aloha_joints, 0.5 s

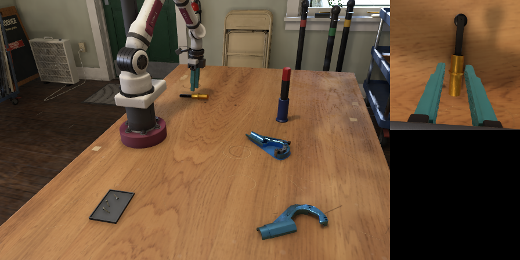R joints -73 36 110 -2 43 63, 85 365 61, -9 -1 -100, 13 99 -2, 29. Camera 508 -885 581, -29 82 -49, 95 30 -5
[-1.280, 0.620, 1.921, -0.038, 0.755, 1.102, 0.37]

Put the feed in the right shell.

[-1.403, 0.639, 1.950, -0.338, 0.648, 1.508, 0.43]
